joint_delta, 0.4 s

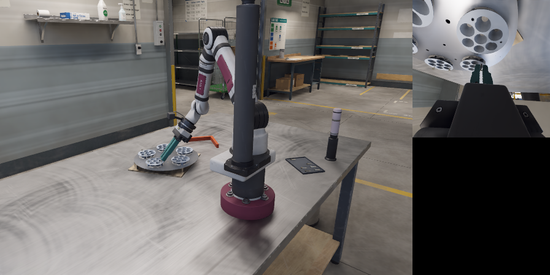R joints 23 39 121 61 48 16, 386 3 62, 32 55 -77, -88 48 -2, 6. Camera -425 704 510, 61 -72 -33, -77 -64 -1

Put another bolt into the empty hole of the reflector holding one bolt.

R500505498504499495497
